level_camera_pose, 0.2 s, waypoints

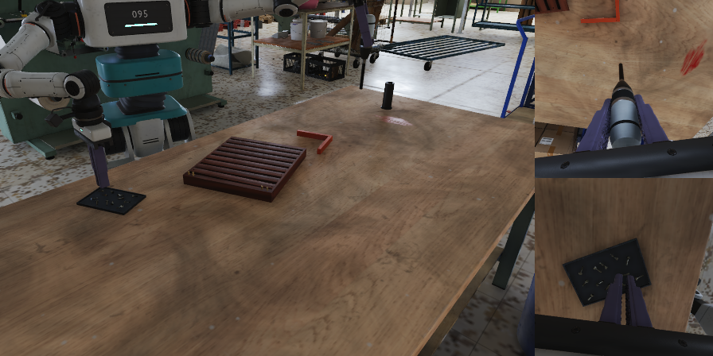R -436 510 933, 0 100 0, -68 0 74, 7. L 311 211 1281, 31 95 -10, 33 0 94, 37. Base. Camera 559, 0 47 88, 100 0 0
R391628483500600500432500574007 L578553570531595490533500594037 B500500500

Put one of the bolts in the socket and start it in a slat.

R391628483500600499432500573008 L577552570531594489533500595000
